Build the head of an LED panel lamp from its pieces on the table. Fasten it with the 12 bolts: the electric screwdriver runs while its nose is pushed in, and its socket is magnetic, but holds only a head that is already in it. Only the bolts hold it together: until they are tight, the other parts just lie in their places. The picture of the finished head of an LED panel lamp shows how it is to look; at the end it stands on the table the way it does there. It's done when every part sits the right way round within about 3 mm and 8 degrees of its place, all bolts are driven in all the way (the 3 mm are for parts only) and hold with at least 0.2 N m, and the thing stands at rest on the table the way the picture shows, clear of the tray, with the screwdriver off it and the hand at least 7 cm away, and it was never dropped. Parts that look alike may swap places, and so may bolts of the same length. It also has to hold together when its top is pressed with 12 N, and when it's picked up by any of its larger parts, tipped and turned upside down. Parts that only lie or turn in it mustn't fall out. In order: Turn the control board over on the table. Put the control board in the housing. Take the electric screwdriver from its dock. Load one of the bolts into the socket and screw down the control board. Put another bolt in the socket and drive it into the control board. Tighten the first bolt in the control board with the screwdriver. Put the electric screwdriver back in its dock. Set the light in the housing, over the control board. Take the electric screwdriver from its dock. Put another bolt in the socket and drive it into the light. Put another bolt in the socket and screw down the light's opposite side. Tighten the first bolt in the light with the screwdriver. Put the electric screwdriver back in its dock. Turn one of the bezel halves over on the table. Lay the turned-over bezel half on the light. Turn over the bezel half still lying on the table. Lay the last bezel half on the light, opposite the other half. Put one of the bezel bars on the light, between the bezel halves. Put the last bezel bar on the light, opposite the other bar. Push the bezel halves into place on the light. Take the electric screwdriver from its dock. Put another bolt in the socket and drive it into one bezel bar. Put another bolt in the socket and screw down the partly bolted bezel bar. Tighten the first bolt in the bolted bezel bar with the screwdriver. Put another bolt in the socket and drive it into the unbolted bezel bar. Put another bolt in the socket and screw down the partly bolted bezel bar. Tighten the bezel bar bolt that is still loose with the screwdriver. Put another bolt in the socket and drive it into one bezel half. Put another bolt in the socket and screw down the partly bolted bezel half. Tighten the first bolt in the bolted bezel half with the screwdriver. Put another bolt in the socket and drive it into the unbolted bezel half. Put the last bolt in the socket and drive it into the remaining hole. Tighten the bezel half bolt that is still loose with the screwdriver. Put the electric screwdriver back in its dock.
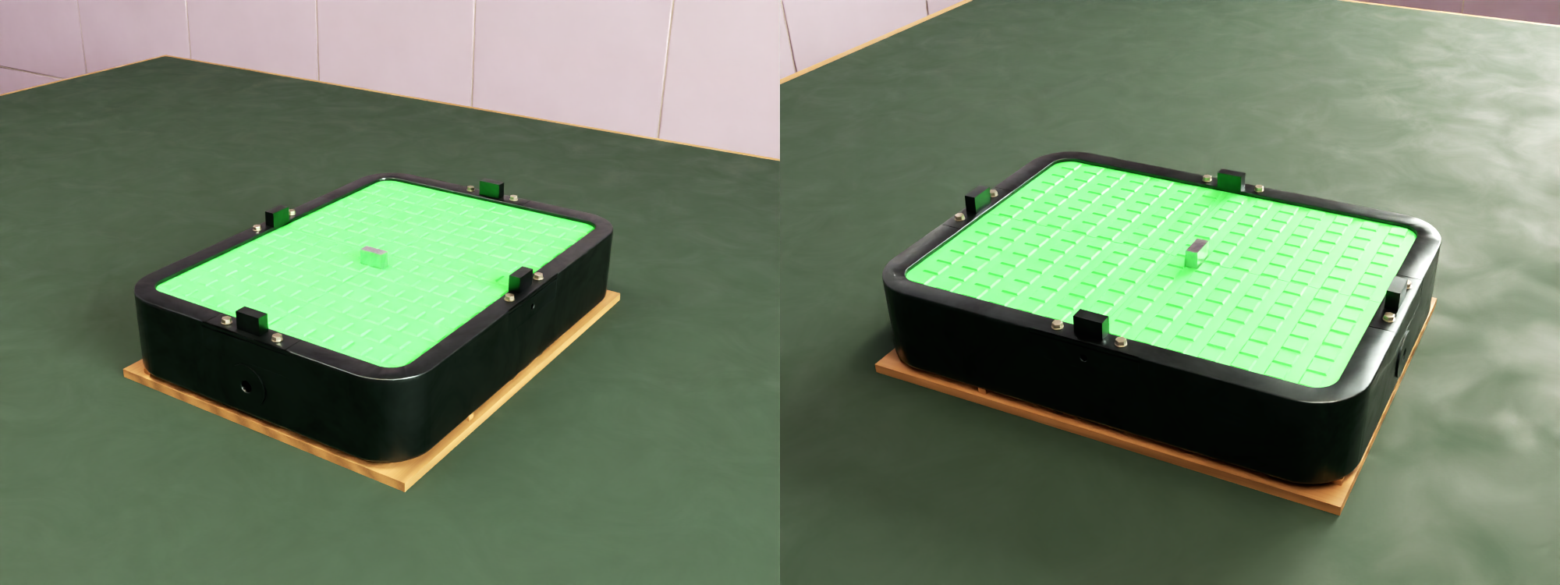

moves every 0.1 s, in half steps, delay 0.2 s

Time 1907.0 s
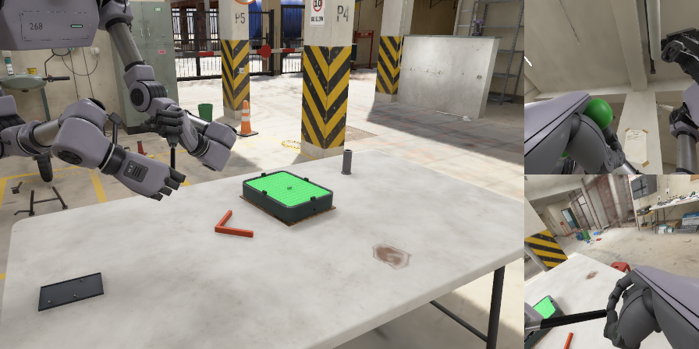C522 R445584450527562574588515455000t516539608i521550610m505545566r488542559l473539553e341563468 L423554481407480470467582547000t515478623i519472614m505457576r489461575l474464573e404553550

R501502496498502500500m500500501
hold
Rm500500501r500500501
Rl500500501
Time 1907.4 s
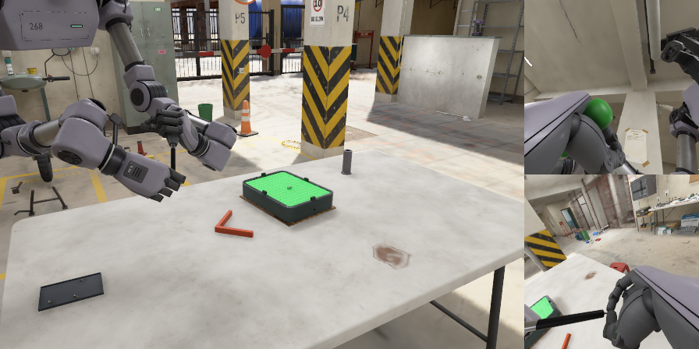C522 R445585449528563573588513454000t516539609i521550610m505544568r488541560l473539554e341563468 L423554481407480470467582547000t515478623i519472614m505457576r489461575l474464573e404553550

hold
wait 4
Ri500499499m500500501
hold
hold
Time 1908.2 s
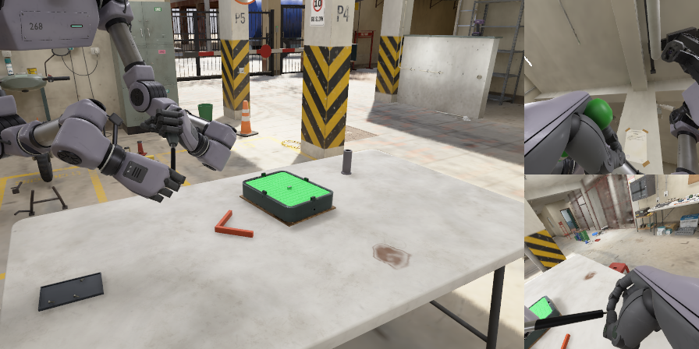C522 R445585449528563573588514454000t516539609i521550610m505544568r489541561l473539555e341563468 L423554481407480470467582547000t515478623i519472614m505457576r489461575l474464573e404553550

Rt500502498
Li499515487
hold
hold
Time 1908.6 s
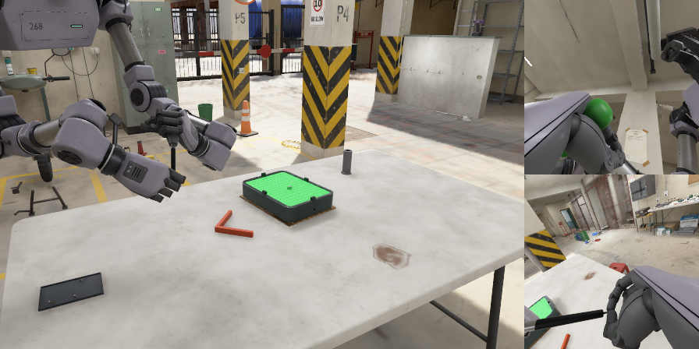C522 R445585449528563573588513454000t515540608i521550609m505544569r489541561l473539555e341563468 L423554481407480470467582547000t515478623i519472614m505457576r489461575l474464573e404553550

Ri500499500 Li499515487
Rt501502499i500498499
R500500500
Rt501500500i500501500m500500501r500500501l500499501
Rt500497500i500505500m500500504r500499504l500499503
Rt500495500i501508500m500500505r500499505l500499504
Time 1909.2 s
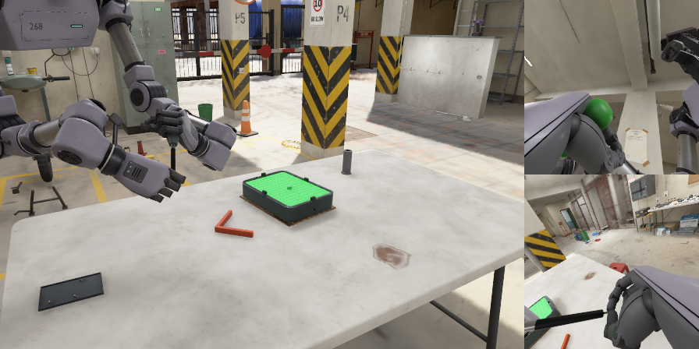C522 R445585449528563573588513454000t515540608i521550609m505544569r489541561l473539556e341563468 L423554481407480470467582547000t515478623i519472615m505457576r489461575l474464573e404553550

hold
hold
R500502498i500501501 L500498500500500498500
R501504494
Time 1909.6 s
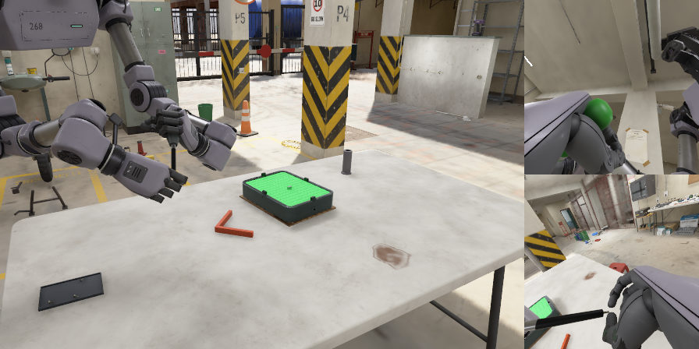C522 R445585449528563573588513454001t515535608i522558609m505544574r489540566l473538560e341563469 L423554481407480470467582547000t515478623i519472615m505457576r489461575l474464573e404553550

R502506490 L502500500
R505512487498498500500 L502504500502500500500
R508518483496496499500 L504508501506498501500
R512526486490492498500 L508516500514494503500
